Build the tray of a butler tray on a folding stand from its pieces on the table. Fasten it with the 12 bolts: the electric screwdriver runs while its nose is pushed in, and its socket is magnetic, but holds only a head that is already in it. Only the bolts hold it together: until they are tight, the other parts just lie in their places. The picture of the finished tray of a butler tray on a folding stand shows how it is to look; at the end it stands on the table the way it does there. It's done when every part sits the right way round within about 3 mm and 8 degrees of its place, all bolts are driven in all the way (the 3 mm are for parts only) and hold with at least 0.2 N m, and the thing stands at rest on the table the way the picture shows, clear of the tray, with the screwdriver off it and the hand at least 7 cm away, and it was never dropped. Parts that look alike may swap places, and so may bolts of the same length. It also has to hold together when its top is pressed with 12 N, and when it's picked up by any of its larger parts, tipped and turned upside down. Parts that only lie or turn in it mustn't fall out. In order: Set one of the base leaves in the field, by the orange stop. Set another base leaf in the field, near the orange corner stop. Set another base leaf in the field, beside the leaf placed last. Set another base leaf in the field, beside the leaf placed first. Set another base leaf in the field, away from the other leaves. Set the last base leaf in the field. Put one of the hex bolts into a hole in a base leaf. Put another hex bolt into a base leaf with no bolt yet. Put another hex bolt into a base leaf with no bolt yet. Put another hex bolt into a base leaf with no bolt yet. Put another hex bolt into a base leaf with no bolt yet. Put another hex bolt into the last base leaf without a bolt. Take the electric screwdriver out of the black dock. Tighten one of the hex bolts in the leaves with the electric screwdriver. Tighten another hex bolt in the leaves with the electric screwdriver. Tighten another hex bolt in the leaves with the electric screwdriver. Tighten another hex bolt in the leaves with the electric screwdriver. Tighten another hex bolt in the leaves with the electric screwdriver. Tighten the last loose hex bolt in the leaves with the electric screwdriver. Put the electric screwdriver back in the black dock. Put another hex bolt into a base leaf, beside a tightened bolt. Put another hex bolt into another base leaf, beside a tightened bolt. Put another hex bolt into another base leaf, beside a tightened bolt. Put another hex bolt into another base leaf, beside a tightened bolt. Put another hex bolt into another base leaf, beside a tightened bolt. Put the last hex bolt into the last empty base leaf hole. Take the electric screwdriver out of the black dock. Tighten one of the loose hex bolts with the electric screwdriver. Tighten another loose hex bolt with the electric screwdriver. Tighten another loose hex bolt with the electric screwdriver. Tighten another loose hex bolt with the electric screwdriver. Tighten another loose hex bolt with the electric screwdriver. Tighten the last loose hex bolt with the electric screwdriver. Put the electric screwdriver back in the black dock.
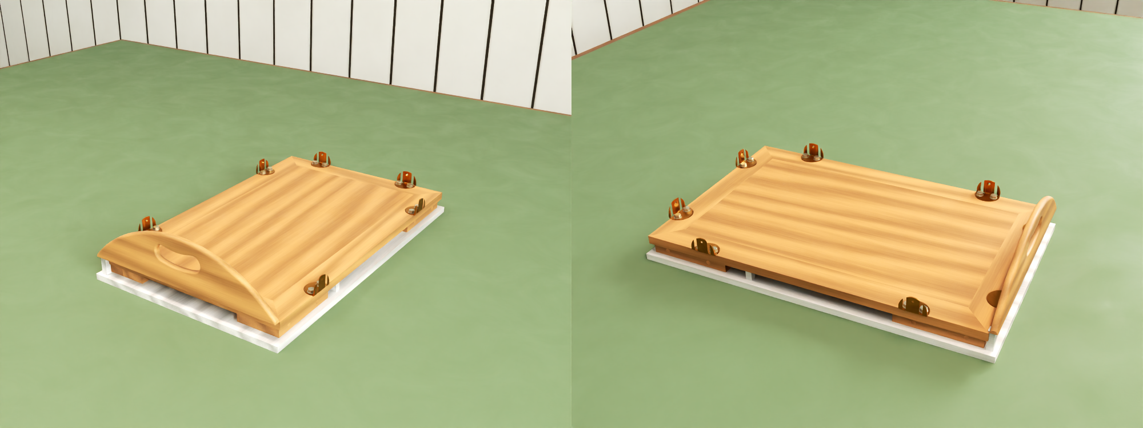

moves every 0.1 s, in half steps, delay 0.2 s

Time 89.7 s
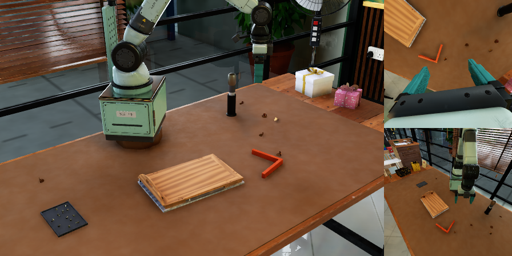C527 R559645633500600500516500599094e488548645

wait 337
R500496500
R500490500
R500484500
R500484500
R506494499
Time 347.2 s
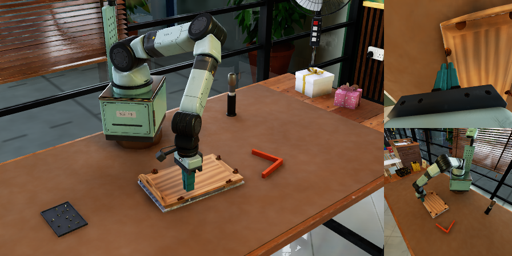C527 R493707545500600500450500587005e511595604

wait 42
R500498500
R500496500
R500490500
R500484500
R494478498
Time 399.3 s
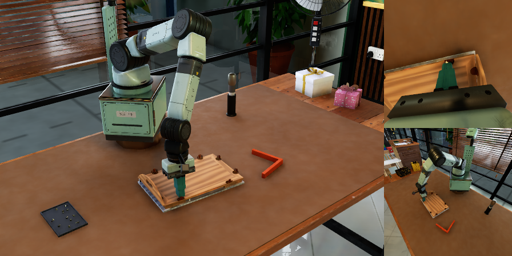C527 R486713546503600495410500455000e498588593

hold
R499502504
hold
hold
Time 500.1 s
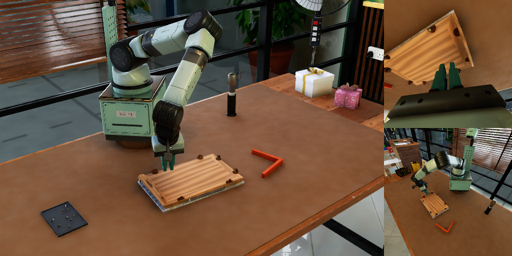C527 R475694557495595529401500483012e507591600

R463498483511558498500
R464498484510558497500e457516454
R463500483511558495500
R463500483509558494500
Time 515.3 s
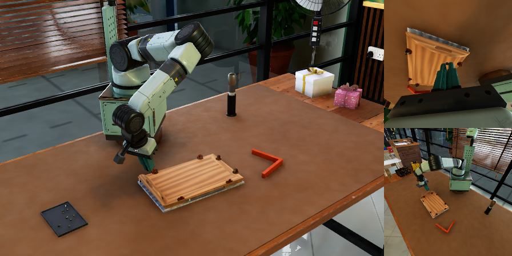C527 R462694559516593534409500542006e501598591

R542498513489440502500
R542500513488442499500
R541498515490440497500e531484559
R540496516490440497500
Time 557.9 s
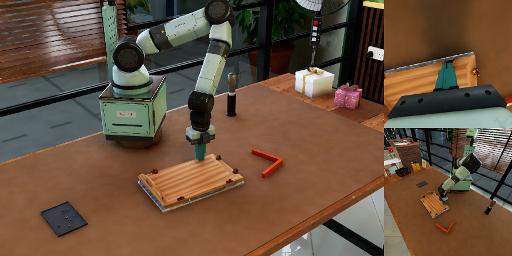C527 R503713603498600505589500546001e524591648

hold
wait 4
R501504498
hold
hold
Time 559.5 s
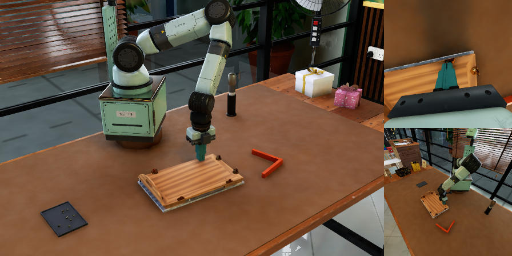C527 R504713602498600505589500546001e524591647

hold
R500504497
hold
hold
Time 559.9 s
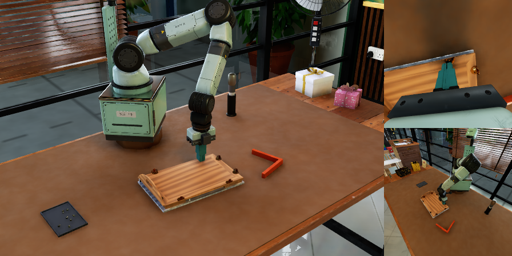C527 R504713602498600505589500546001e524591647

hold
hold
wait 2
R499502502
R499498502
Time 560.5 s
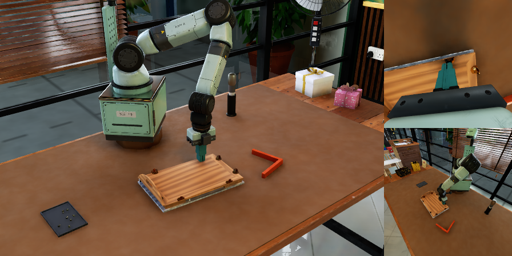C527 R504713602498600505589500545001e524591647

R499496502
R498494499
R498494499
R501496498
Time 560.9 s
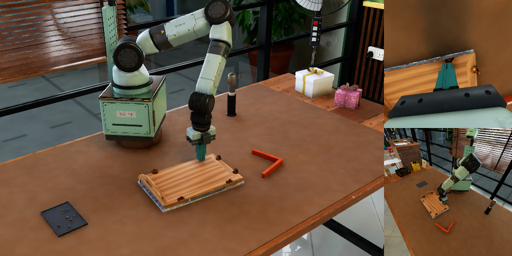C527 R504713602498600505589500546001e524591647

hold
hold
R503500500
hold
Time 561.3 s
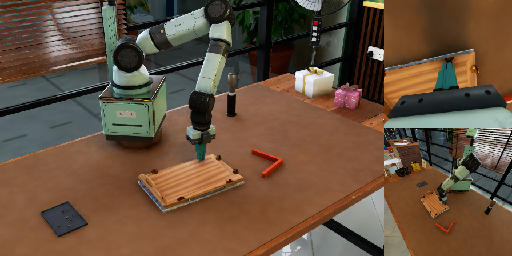C527 R504712602498600505589500546001e524590647

R503498500
hold
hold
hold
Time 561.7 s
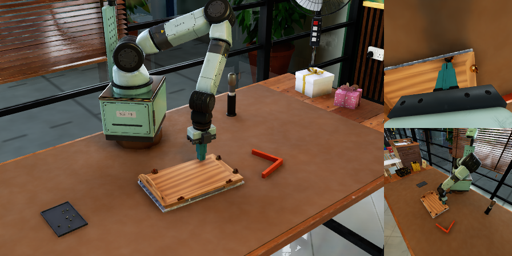C527 R504712602498600505589500546001e524590647

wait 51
R500498500
R500494500
R500486500
R500480500
R501472488
R503464472
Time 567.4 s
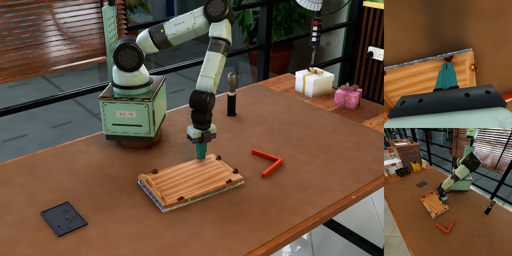C527 R504710602498600505589500546001e523588648

R507458449
R505452427500502500511
R490452414500504500500
R468458414500504500500e490496446
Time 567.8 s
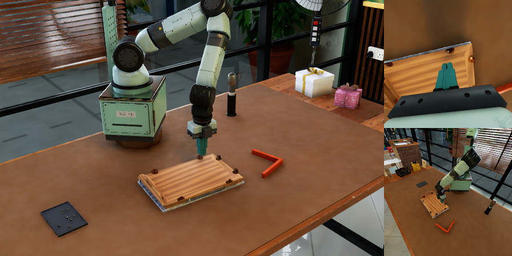C527 R505702594498600505589500545001e520583644

R445474419498506499500
R427488426498508499500
R417496434498508499500
R411498442497508500500
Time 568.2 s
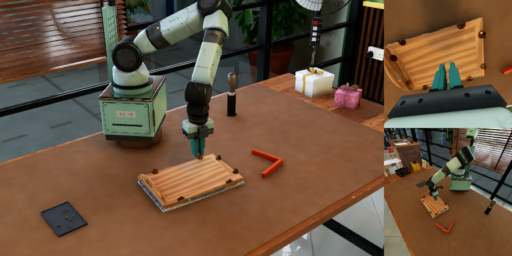C527 R497695577499600505591499542012e517582630

R407500451497508500500
R405502457500508500500
R400502458500510500500
R402504462497510500500
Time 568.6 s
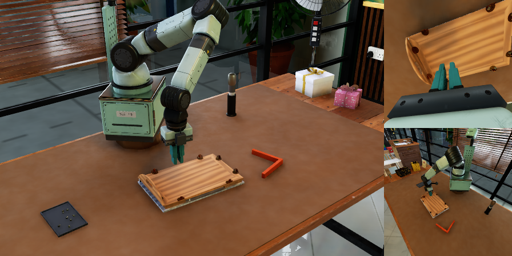C527 R481694566499600503593500537012e513583618

R399502460497510500500
R403500457498510499500
R403498453498510499500
R407496451497510500500
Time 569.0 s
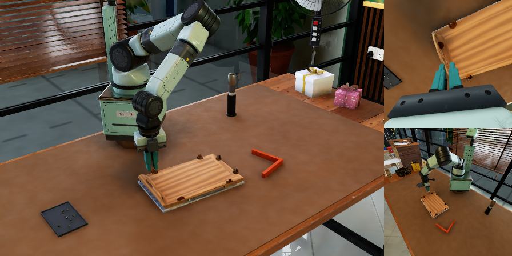C527 R460695557499600503595500531012e504585602

R409498445499510502500
R411502442499508502500
R412506437497508500500
R412512437498508499500
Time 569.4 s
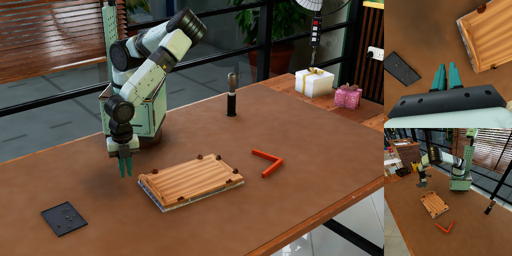C527 R438695545500600502597500523012e489590584

R414522438498508499500
R414530441497506500500
R421538441497506500500
R424544441
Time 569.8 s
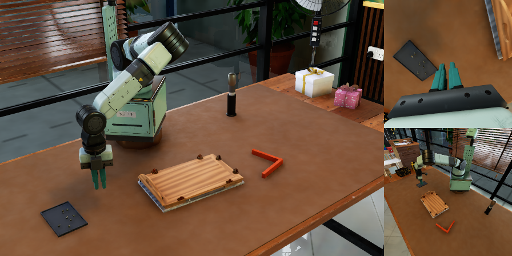C527 R420698533500600501598499517012e474599572

R435544446
R445540456498502499500
R465534470
R478528482
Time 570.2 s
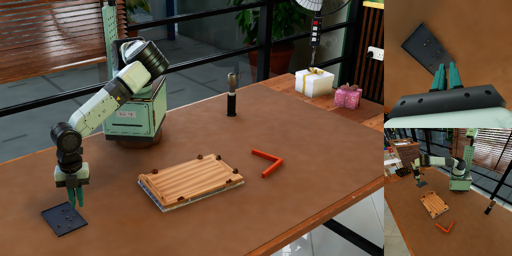C527 R406706522500600501599500515012e463608566

R491520491499500502500
R498514496
R503508500
hold
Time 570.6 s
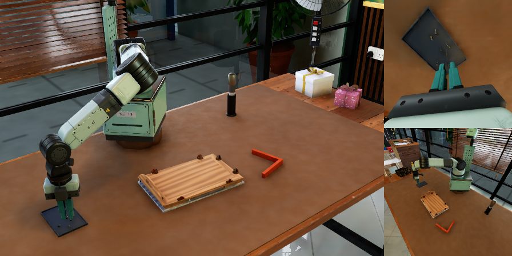C527 R401712518501600500599499514012e456614563

hold
R500500500
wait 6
R499504504
R500506507
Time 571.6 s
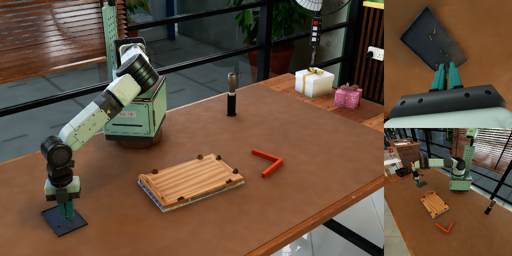C527 R401713518500600500599500515012e457615563

R499508509
R500508507
R499508509
R499508509
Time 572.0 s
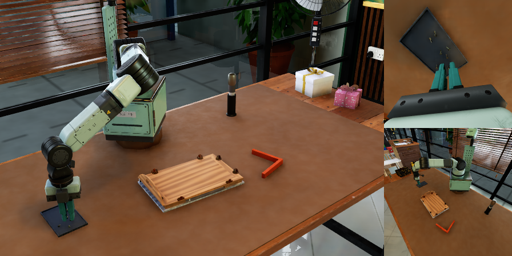C527 R401714519500600500599500515012e457615563

R499508509
R500508507
R498510506
R499512504
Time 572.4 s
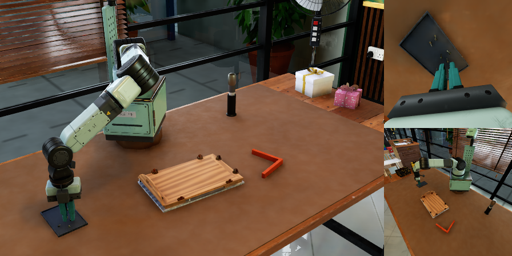C527 R401716521500600500599500515012e457615563

R499512504
R500510503
R500508503
R502506501
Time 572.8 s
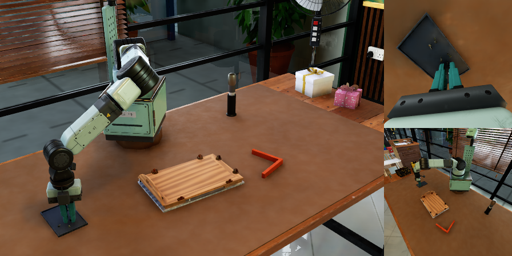C527 R400718522500600500599500515012e457617563

R500504500
R498504499
hold
hold
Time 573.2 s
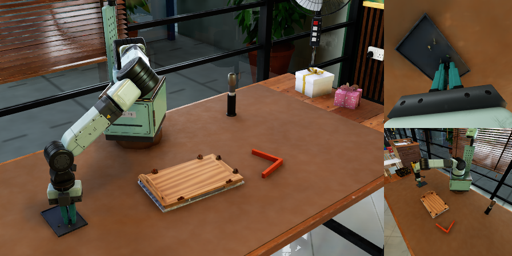C527 R400719522500600500599500515012e457617563

R500500500
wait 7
R502500501
R503500500
hold
hold
hold
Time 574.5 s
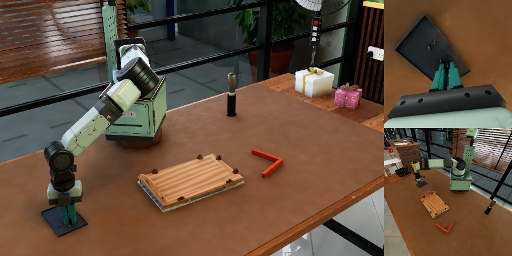C527 R401719522500600500599500514012e457617563

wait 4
R500500500500500500495
hold
hold
R500500500500500500497
hold
hold
